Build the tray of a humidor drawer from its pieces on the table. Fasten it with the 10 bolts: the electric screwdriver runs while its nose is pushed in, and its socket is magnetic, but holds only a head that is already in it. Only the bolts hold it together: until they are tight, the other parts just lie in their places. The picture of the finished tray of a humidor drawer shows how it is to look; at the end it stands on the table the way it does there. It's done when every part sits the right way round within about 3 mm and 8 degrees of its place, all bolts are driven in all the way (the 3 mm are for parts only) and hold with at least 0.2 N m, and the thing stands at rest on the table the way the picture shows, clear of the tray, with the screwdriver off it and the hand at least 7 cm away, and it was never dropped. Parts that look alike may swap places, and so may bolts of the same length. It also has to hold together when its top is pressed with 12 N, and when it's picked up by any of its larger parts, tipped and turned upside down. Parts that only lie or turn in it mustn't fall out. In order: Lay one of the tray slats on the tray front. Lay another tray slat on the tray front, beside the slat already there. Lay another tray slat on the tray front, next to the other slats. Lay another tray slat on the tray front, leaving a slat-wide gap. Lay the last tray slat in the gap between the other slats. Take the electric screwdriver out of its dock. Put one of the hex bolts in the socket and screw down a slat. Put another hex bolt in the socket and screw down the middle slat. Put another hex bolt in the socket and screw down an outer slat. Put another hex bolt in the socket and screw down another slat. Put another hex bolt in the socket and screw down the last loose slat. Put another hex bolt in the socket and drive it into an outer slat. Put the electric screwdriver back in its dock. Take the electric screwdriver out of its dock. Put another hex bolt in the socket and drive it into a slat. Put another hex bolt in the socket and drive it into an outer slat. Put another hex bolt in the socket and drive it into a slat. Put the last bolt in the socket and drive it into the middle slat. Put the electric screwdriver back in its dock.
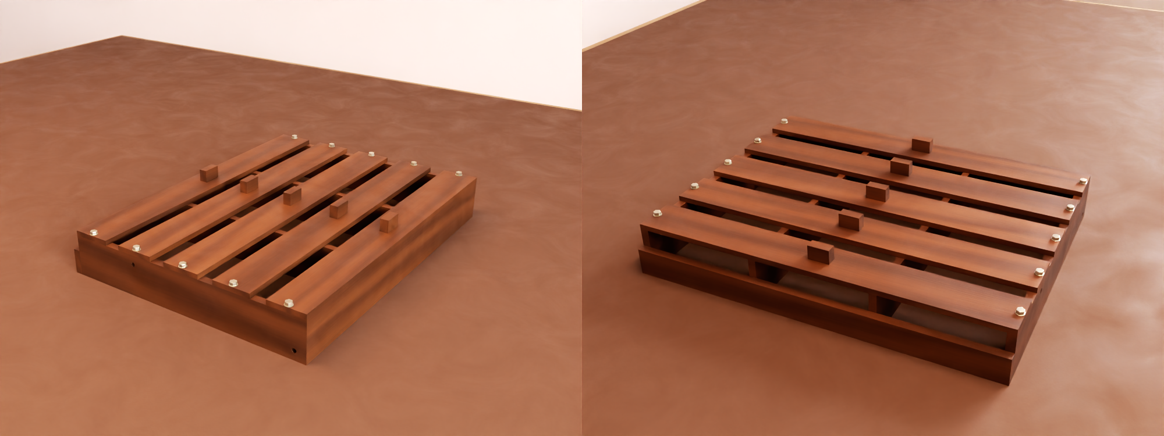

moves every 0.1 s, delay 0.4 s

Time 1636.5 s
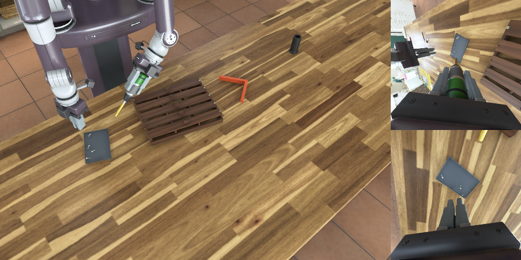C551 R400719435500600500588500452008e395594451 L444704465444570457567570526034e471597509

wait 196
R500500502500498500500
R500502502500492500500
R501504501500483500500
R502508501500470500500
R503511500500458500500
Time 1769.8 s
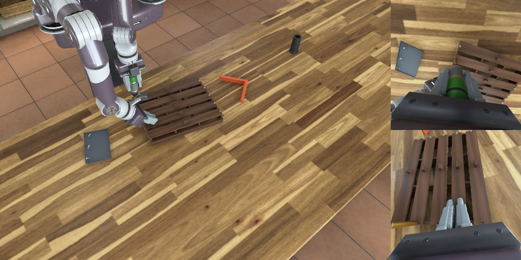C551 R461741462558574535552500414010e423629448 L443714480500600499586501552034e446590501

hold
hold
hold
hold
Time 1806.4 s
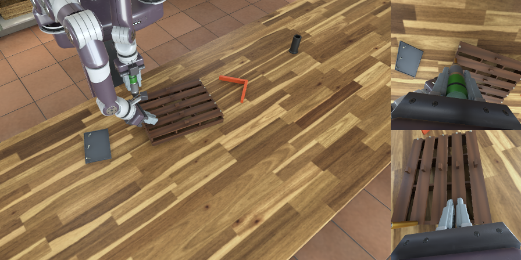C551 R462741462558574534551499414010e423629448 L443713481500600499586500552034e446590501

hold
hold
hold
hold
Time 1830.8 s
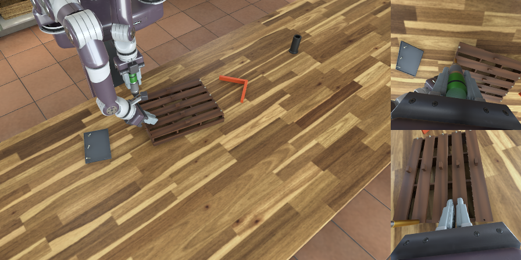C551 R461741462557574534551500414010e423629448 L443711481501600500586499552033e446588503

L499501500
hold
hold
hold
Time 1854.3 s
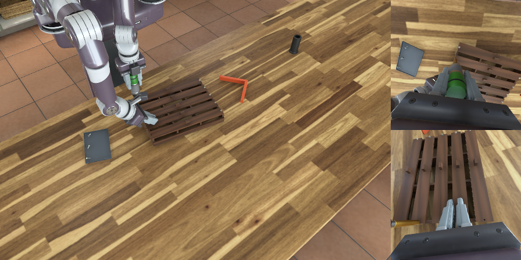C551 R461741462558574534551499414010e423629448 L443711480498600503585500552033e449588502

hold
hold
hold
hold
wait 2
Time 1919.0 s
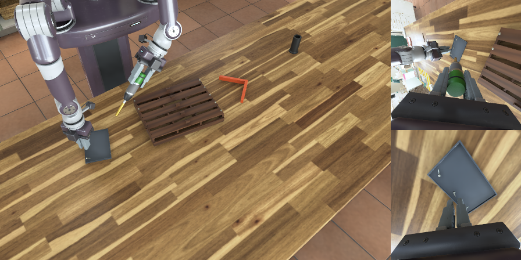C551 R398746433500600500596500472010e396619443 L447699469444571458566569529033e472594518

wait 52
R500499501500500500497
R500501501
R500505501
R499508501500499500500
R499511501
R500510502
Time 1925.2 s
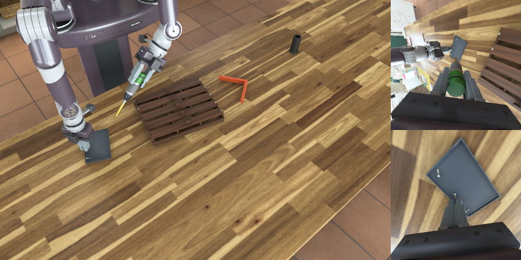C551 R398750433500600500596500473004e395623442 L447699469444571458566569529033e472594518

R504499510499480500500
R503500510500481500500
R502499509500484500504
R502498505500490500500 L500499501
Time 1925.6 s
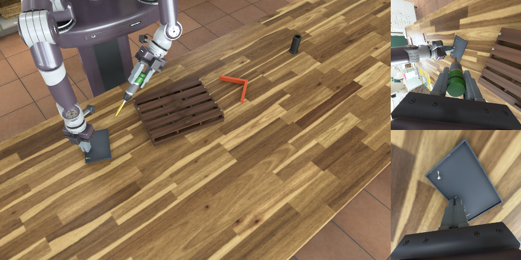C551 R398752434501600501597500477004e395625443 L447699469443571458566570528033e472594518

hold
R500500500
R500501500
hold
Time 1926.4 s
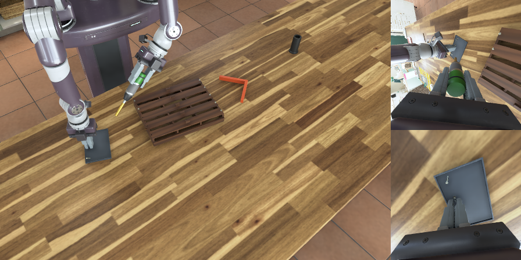C551 R400752438500600500600500510006e397625447 L447699469443571458566570528033e472594518

R500500503
R500500503
R499500502
R499500501
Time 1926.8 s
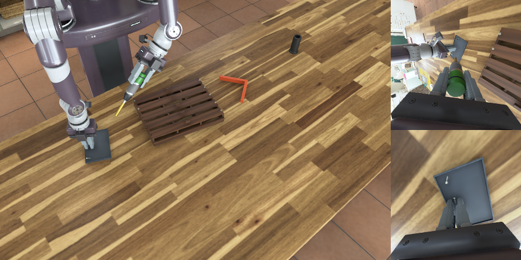C551 R400752438500600500600500510010e397626447 L447699469443571458566570528033e472594518

R500500501500500500495
hold
hold
hold
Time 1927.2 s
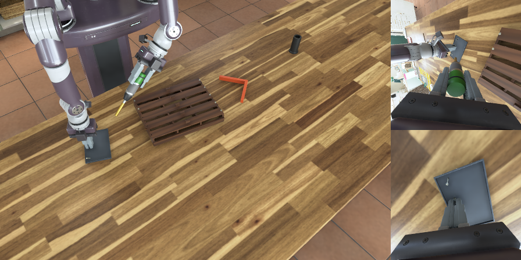C551 R400753439500600501600500510004e397626447 L447699469443571458566570528033e472594518

hold
hold
hold
hold
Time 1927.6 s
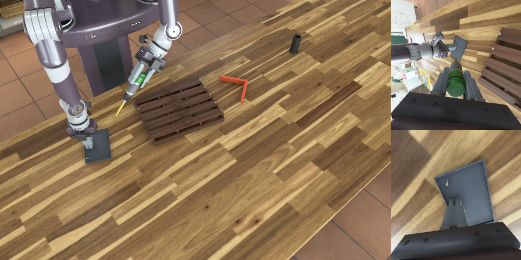C551 R400753439500600501600500510002e397626447 L447699469443571458566570528033e472594518

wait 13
R500498501 L499499500
R499494501 L493500497
R499489501 L486502492
R500482502500502499500 L479506488
R503477502501506497500 L476508487
R507478503504514492500 L482507492
R510482505508522487500 L490504496
R513486505511529484500
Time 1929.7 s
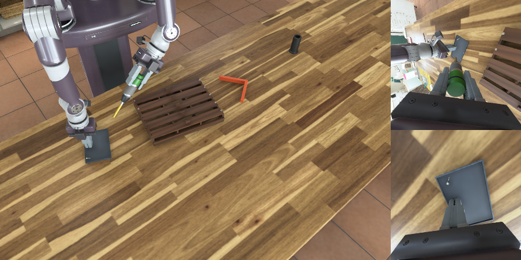C551 R399751439500600501600500510002e397624447 L444700467443571458566570528033e470595516

R514489506514533483500 L499499501
R515489505517534483500
R516489505519533483500
R515489505521530484500
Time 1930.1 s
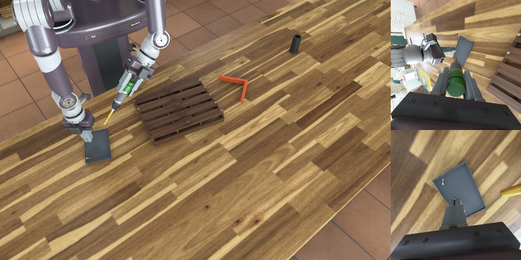C551 R402742439512599505599489489002e393616447 L436704462443571458566570528033e465599513

R513490504521527486500
R509492504517520490500
R506495503511512494500
R503497502505506497500
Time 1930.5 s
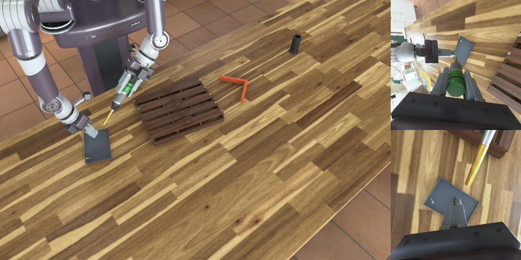C551 R408737441539591515577477441002e384616443 L436704462443571458566570528033e465599513

hold
R500499502500500499500
hold
hold
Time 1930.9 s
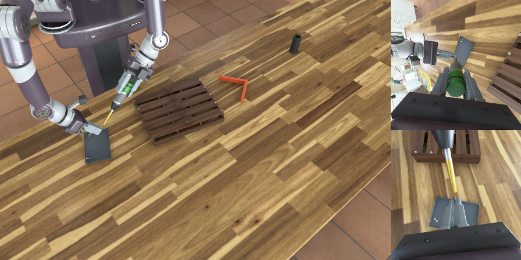C551 R412734443557579522552485416002e379620440 L436704462443571458566570528033e465599513

hold
hold
hold
hold
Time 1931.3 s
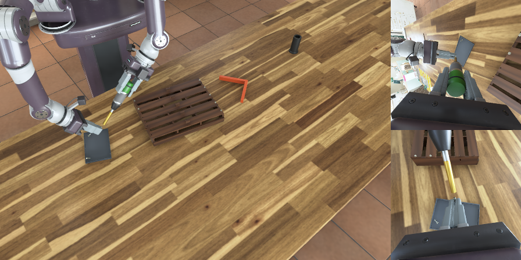C551 R412734443559578522551486415002e378621439 L436704462443571458566570528033e465599513

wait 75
L500499501
L498500501
L496501500
L496502500
L497501500
L497501500
L498501499
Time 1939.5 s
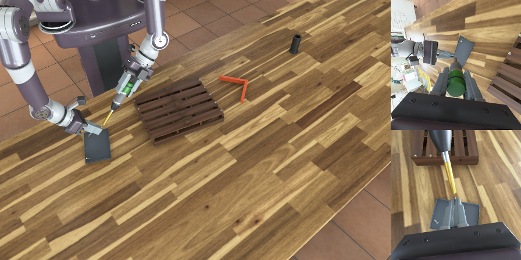C551 R412734443559578522551486415002e378621439 L435705462443571458566570528033e465600512

L498501499
R501498501 L498501499
L497501499
L498501500
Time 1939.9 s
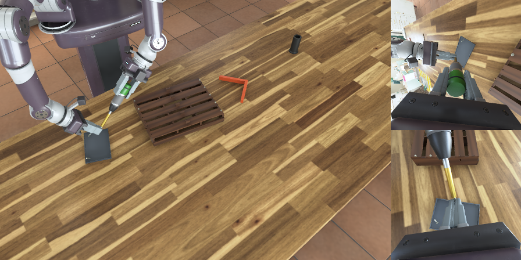C551 R412734443559578522551486415002e378621439 L434706461443571458566570528033e464601512

L498501500500501501500
hold
L499500501
L500499503
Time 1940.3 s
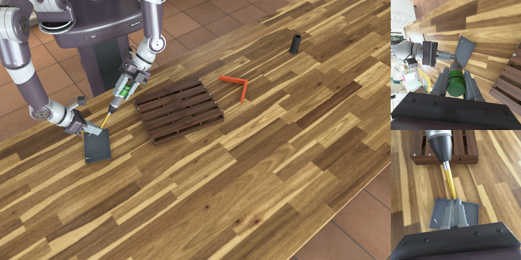C551 R412734442558578522551486415002e378620439 L433707460443571458566570528033e463602511

R501498503 L500497503
hold
L500497502
hold
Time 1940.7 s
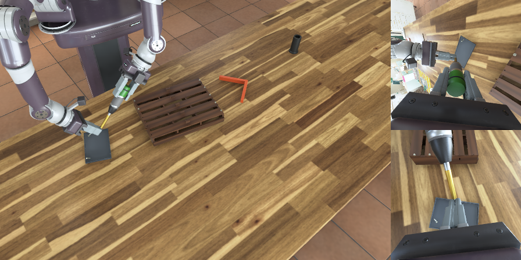C551 R412734442558578522551485415002e378620440 L433707460443571458566570528033e464602511

hold
hold
hold
hold
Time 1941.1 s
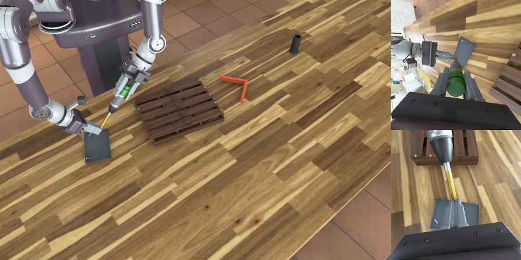C551 R412734443559578522551486415001e378620440 L433706460443571458566569528033e464601511

hold
hold
hold
hold
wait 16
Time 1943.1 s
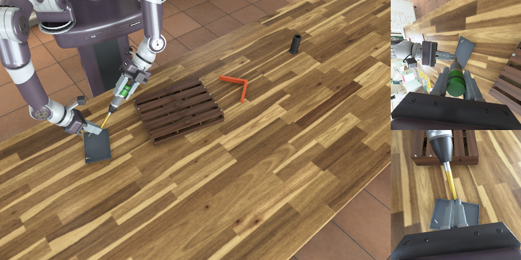C551 R412734442559578522551486415001e378621440 L433706460443571458566570528033e464601511

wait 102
R501500501500500501514
R501500501500500501508
R501499502500500500500
R500499502
R499499501 L501498502
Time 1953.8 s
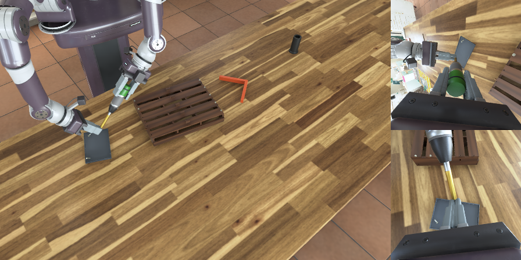C551 R412734442559578522551486415001e378620440 L433706460443571458566569528033e464601511

R498498500 L502496503
R496496500 L504493503500500500500
R495494499 L508490502502500498500
R495494499 L510488499506501497500
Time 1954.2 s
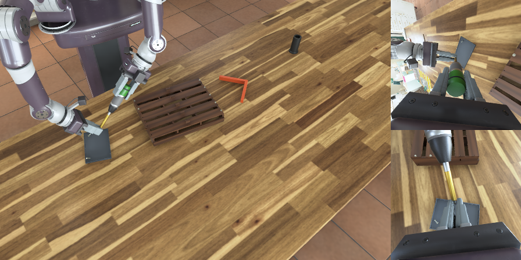C551 R412734443559578522551486415008e378621439 L433706460443571458566570528033e464602511

R497495499 L512488494511502495500
R500497501 L513488489514502493500
R505498506 L514489483515501491500
R513498514501500500500 L515491481516502490500
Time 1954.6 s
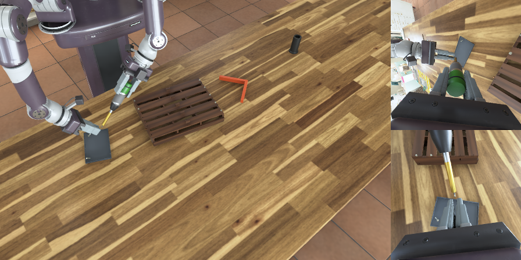C551 R411733442559578522551486415008e377620440 L436703461444573461567568530033e464599512

R523500523502500500500 L516492480516502490500
R531502530503500500500 L516494479516502490500
R534502533504500500500 L515495479516501490500
R535502534504500500500 L515496482514501489500
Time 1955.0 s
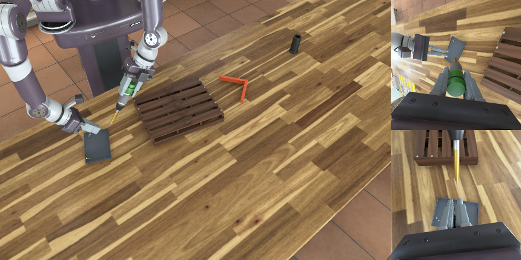C551 R411732443559578522551486415008e377618440 L441699455452585480575552541033e465592506

R536500535503500500500 L517496487508500487500
R536499537503500500500 L519496493502499485500
R535500538504500500500 L520496500497498484500
R534501536504500500500 L519498504494498484500
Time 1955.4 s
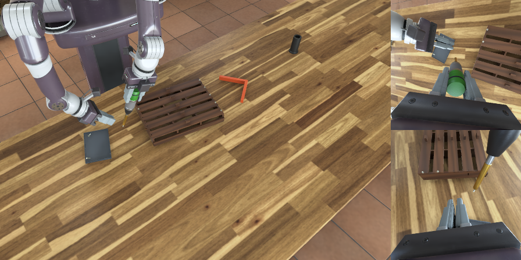C551 R425733456558577527551491415008e388619442 L448697447465594505583528549033e464596496

R534500534503500500500 L514502504495499487500
R533501532503500499500e538505520 L509506503497499492500
R527505526503500499500 L504507502499500496500
R518510518502500500500 L501505501
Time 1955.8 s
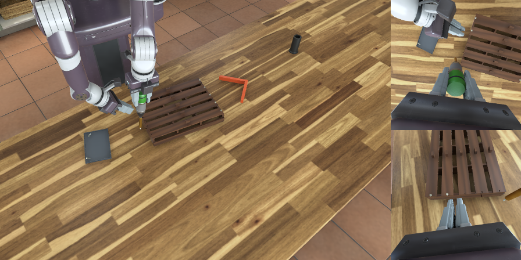C551 R440734471557576531551496414008e405620449 L456696444487599507586508551033e461598494

R509512510
R503511503 L499499501499500500500
R500509501500500499500
R500506501
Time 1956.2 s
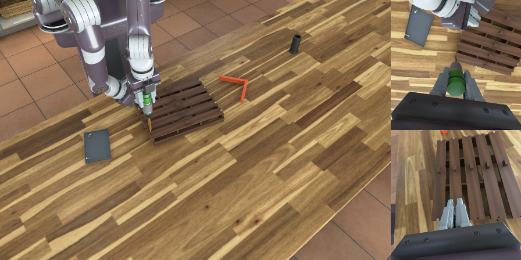C551 R452736483557575534552500414008e421623458 L460699445498600504586500551033e460596495

R501503501 L500498501
R501502502
hold
hold
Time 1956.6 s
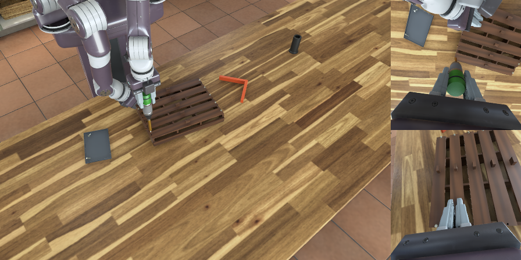C551 R454740484557574535552500414008e424628460 L459700445498600503586501551033e459596495

hold
hold
hold
hold
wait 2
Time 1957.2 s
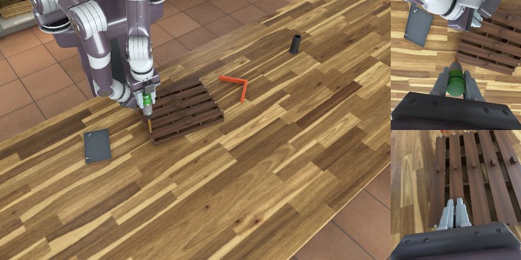C551 R454741484557574535552500414008e424629460 L459700445498600503586501551033e459596495

hold
hold
hold
hold
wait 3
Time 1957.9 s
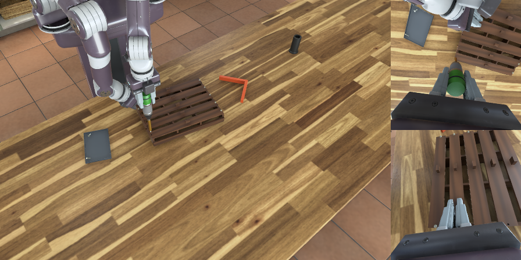C551 R454741484557574534552500414008e424629460 L459700445498600503586500551033e459596495

hold
hold
hold
hold
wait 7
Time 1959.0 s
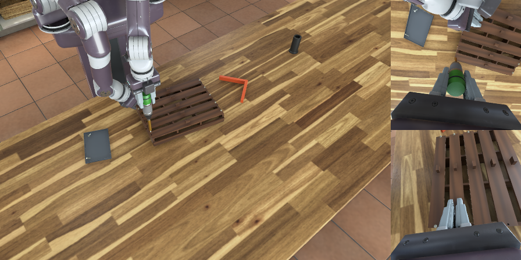C551 R454741484557574534552500414008e424629460 L459699445498600503586500551033e459596495

hold
hold
hold
hold
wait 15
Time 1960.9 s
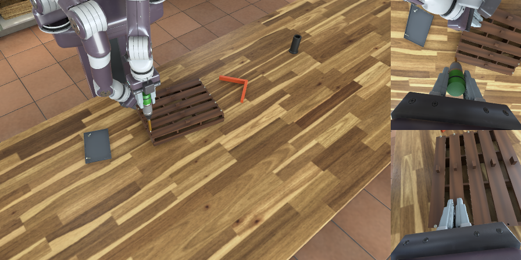C551 R454741484557574534552500414008e424629460 L459699445498600503586501551033e459596495

hold
hold
hold
hold
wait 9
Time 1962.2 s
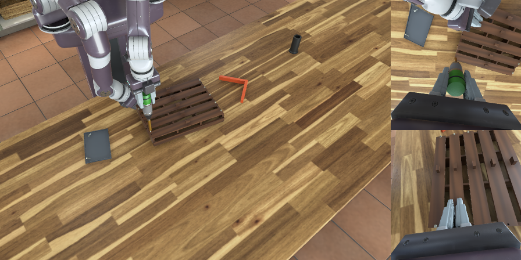C551 R454741484557574534552500414008e424629460 L459699445498600503586501551033e459596495

hold
hold
hold
hold
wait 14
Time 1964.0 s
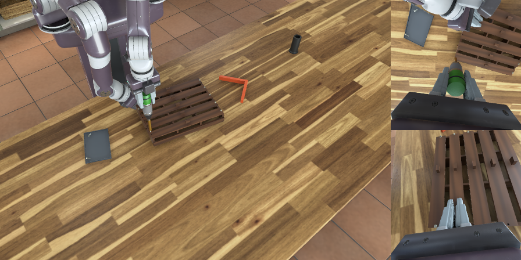C551 R454741484557574534552500414008e424629460 L459699445498600503586501551033e459596495

hold
hold
hold
hold
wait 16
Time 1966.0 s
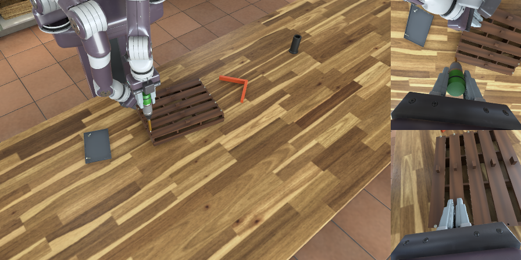C551 R454741484557574534552500414008e424629460 L459699445498600503586501551033e459596495

hold
hold
hold
hold
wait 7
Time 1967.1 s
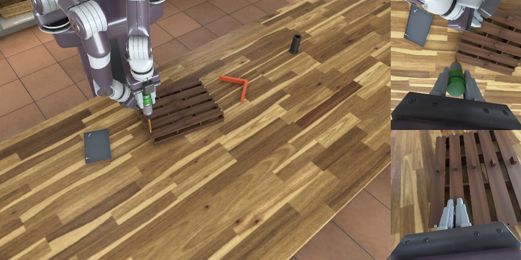C551 R454741484557574534552500414008e424629460 L459699445498600503586501551033e459596495

L501499502
L501500502
L501502503
L501505503
L501507503
L501506502
L501503501
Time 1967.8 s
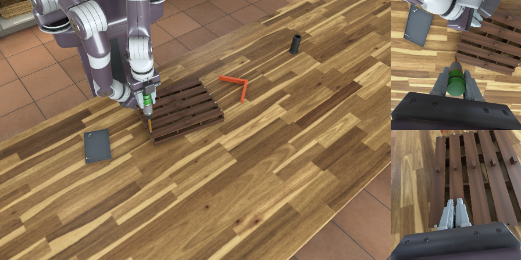C551 R454741484557574534552500414008e424629460 L460700445498600503586501551033e460596495

L500501501
hold
hold
hold
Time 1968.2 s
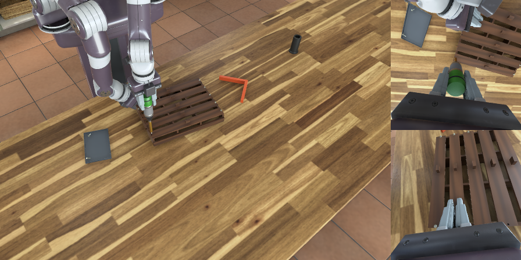C551 R454741484557574534552500414008e424629460 L460703446498600503586500551033e460598494

hold
hold
hold
hold
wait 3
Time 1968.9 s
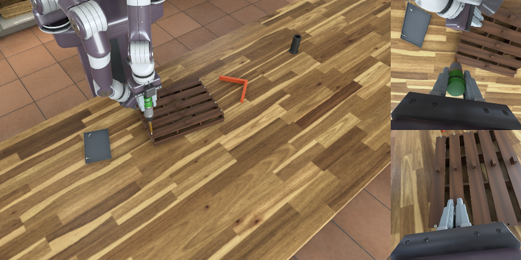C551 R454741484557574534552500414008e424629460 L460704446498600503586500551033e460598494

hold
hold
hold
hold
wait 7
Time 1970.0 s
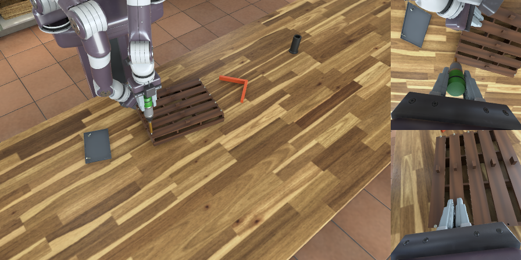C551 R454741484557574534552500414008e424629460 L460704446498600503586500551033e460598494

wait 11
L500499500
hold
hold
L500499501
hold
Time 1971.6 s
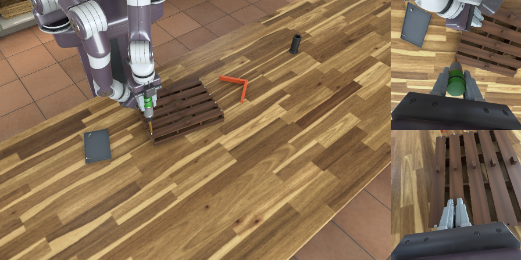C551 R454741484557574534552500414008e424629460 L460704446498600503586501551033e460598494

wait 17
L500498501
L499498502
hold
L500498501
hold
hold
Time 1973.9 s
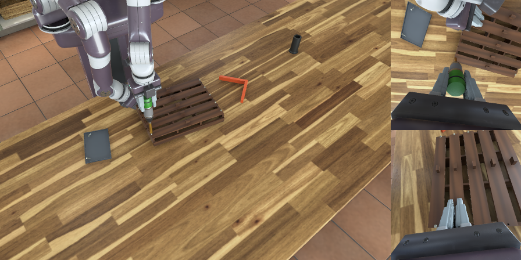C551 R454741484557574535552500414008e424629460 L460704445498600503586501551033e460599494

hold
hold
hold
hold
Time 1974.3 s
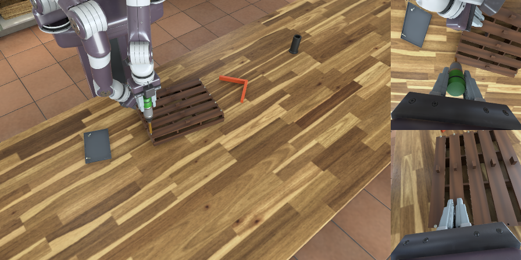C551 R454741484557574535552500414008e424629460 L460704445498600503586500551033e460599494

hold
hold
hold
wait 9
L500501501
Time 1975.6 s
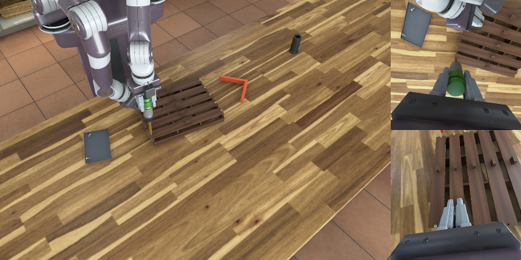C551 R454741484557574535552500414008e424629460 L460704445498600503586500551033e460599494

L500503501
hold
L500501502
hold
L501501501
